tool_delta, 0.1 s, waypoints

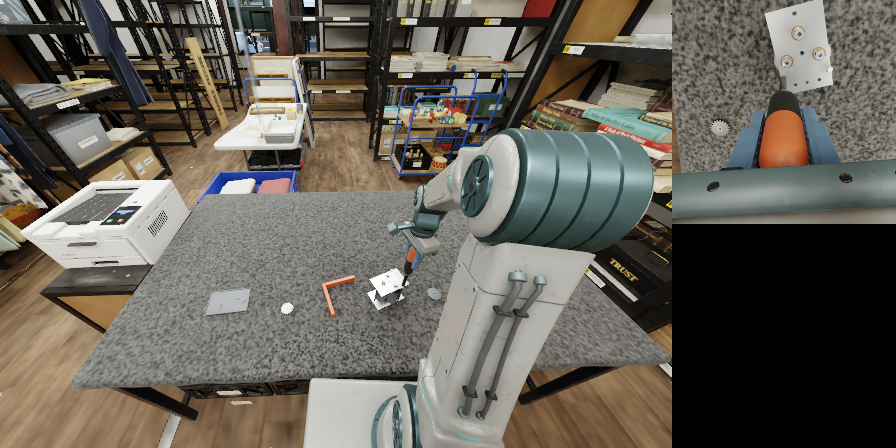R 233 534 445, 0 100 -1, -28 1 96, 32. Base. Camera 765, 0 66 75, 100 0 0

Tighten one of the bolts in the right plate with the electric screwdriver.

R500500505499500500490 B500500500
